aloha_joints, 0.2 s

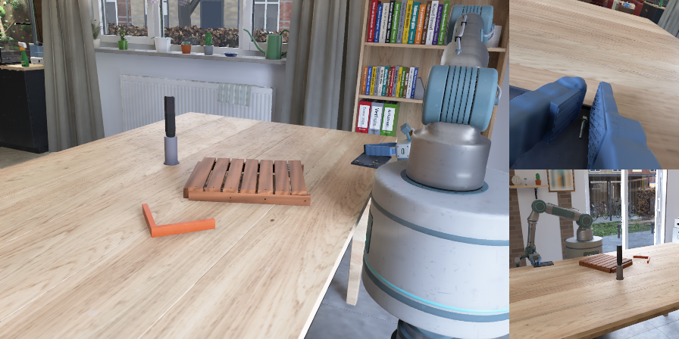R joints 92 64 105 88 80 14, 261 -507 22, 98 -4 -18, -6 -100 -5, 9. Torso joints 117. Base. Camera 66 942 405, 37 -87 -32, -92 -40 3
[1.598, 1.111, 1.833, 1.541, 1.395, 0.250, 0.10, 0.117, 0.000, 0.000, 0.000]

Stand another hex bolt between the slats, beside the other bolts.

[1.598, 1.120, 1.826, 1.541, 1.395, 0.248, 0.11, 0.117, 0.000, 0.000, 0.000]
